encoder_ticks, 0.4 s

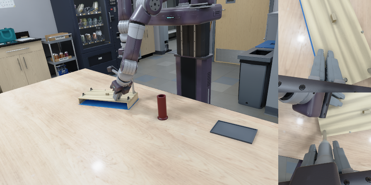R joints -28 45 37 90 -1 8 3, 375 -22 168, 2 1 -100, 43 -90 0, 35. L joints -12 86 23 50 73 37 36, 480 -32 59, 0 -58 -81, -100 0 0, 8. Torso joints 889. Base. Camera 1031 804 487, -59 -70 -39, -73 67 -10
1728,2556,2466,3069,2040,2133,2086,35,1909,3022,2308,2621,2879,2465,2455,8,889,0,0,2048

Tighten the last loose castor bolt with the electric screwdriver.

1728,2554,2466,3070,2032,2133,2096,0,1910,3020,2309,2622,2878,2465,2455,9,888,0,0,2048
